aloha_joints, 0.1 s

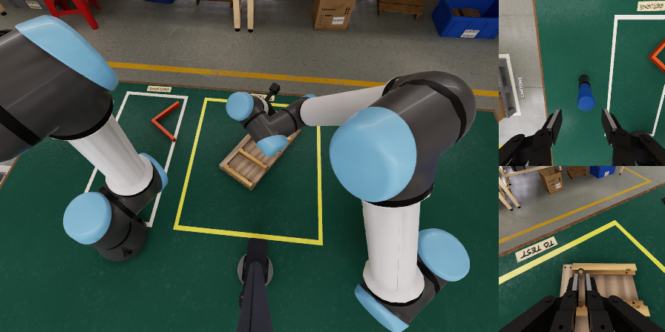R joints 42 32 107 152 129 69, 535 -11 74, 56 -34 -76, -52 -86 1, 8. L joints -58 -7 107 100 90 -58, 403 720 274, 0 0 -100, 0 -100 0, 58. Camera -96 7 845, 47 5 -88, 11 -99 0
[-1.014, -0.117, 1.870, 1.753, 1.570, -1.012, 0.68, 0.739, 0.552, 1.865, 2.659, 2.253, 1.198, 0.09]

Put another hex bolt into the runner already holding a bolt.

[-1.014, -0.117, 1.870, 1.753, 1.570, -1.012, 0.68, 0.721, 0.505, 1.913, 2.728, 2.230, 1.090, 0.11]
